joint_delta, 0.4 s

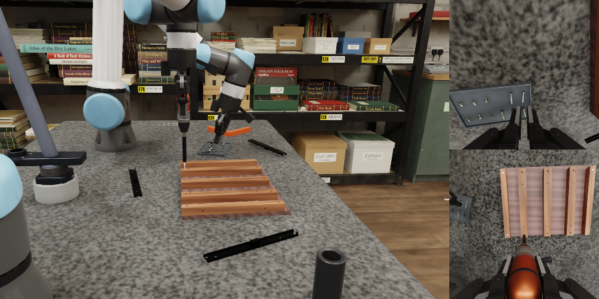R joints 50 12 98 110 90 50, 313 94 206, 0 -1 -100, 0 -100 1, 35. L joints -3 6 127 116 91 157, 425 310 60, -28 -1 -96, -32 -94 10, 8. Camera 337 -841 379, 9 95 -30, 100 -9 1

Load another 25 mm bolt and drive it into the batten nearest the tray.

R500503511514500500490 L500500500500500500501
